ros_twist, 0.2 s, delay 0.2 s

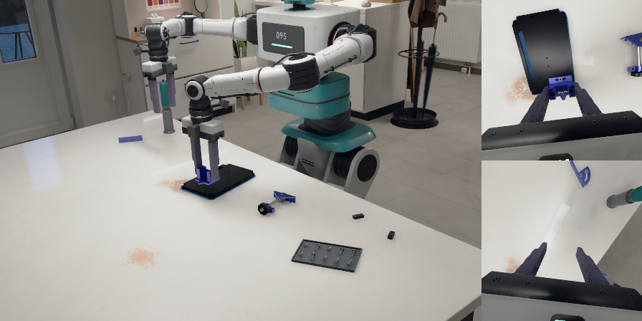R 421 -328 178, 0 0 -100, -94 -34 0, 72. L 507 59 72, 0 0 -100, -20 98 0, 57. Base. Camera 1251 1300 703, -53 -76 -38, -80 59 -6

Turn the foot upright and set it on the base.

right_twist: {linear: {x: 0.000, y: 0.000, z: 0.000}, angular: {x: 0.00, y: 0.00, z: 0.00}}
right_gripper: {position: 0.072}
left_twist: {linear: {x: 0.000, y: 0.000, z: 0.000}, angular: {x: 0.00, y: 0.00, z: 0.00}}
left_gripper: {position: 0.047}
cmd_vel: {linear: {x: 0.000, y: 0.000}, angular: {z: 0.00}}
